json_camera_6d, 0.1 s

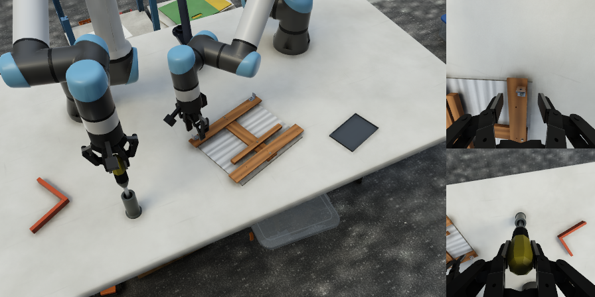R -266 36 1034, 1 63 78, -95 24 -18, 33. L -91 -60 1342, 9 69 72, -68 -49 55, 58. Camera 1073, -1 -62 -78
{"right": {"position": [-0.266, 0.036, 1.034], "rotation": [0.301, 0.737, -0.606, -0.954, 0.242, -0.179], "gripper": 0.033}, "left": {"position": [-0.091, -0.060, 1.342], "rotation": [-0.731, 0.540, -0.418, -0.676, -0.489, 0.551], "gripper": 0.058}}

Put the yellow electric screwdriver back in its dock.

{"right": {"position": [-0.266, 0.046, 1.046], "rotation": [0.301, 0.736, -0.606, -0.954, 0.242, -0.179], "gripper": 0.022}, "left": {"position": [-0.090, -0.060, 1.342], "rotation": [-0.731, 0.540, -0.418, -0.676, -0.489, 0.551], "gripper": 0.058}}
